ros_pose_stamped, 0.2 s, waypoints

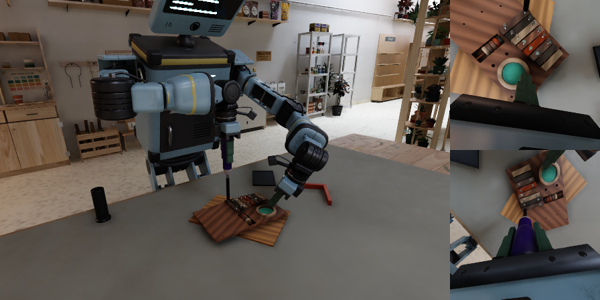R 377 -21 193, 0 0 -100, 98 -19 0, 34. L 489 75 44, -46 -27 -85, -50 86 0, 0. Base. Camera 1022 -445 472, -80 51 -31, 55 83 -3
right_pose: {position: {x: 0.3767, y: -0.0212, z: 0.1935}, orientation: {x: -0.773, y: -0.635, z: 0.001, w: 0.002}}
right_gripper: {position: 0.0342}
left_pose: {position: {x: 0.4894, y: 0.0752, z: 0.0443}, orientation: {x: 0.250, y: -0.928, z: 0.072, w: 0.267}}
left_gripper: {position: 0.0000}
base: {forward: 0.0000, left: 0.0000, turn_left: 0.000}

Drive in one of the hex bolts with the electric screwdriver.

right_pose: {position: {x: 0.3780, y: -0.0212, z: 0.1933}, orientation: {x: -0.858, y: -0.513, z: 0.001, w: 0.000}}
right_gripper: {position: 0.0202}
left_pose: {position: {x: 0.4887, y: 0.0762, z: 0.0363}, orientation: {x: 0.253, y: -0.927, z: 0.072, w: 0.268}}
left_gripper: {position: 0.0002}
base: {forward: 0.0003, left: 0.0004, turn_left: 0.000}
